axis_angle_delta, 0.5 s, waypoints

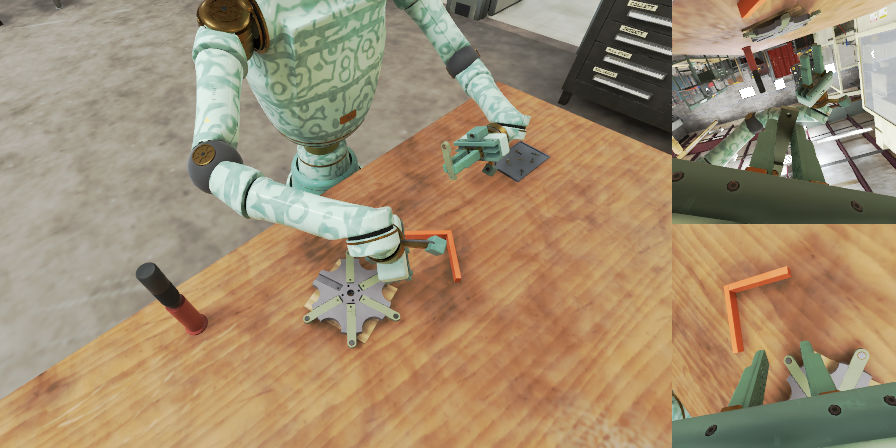R 580 -215 108, 1 45 -89, 77 -57 -28, 36. L 500 15 162, -1 -100 -1, 87 -1 50, 17. Base. Camera 806 -522 712, -51 34 -79, 63 77 -7

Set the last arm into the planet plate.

right position: -4.2 6.1 3.7; rotation: 0.67 -0.47 0.57 38.7; gripper: 4.0
left position: 0.0 -0.8 0.0; rotation: -0.62 0.12 0.77 0.2; gripper: 0.0
base: 0.0 0.0 0.0
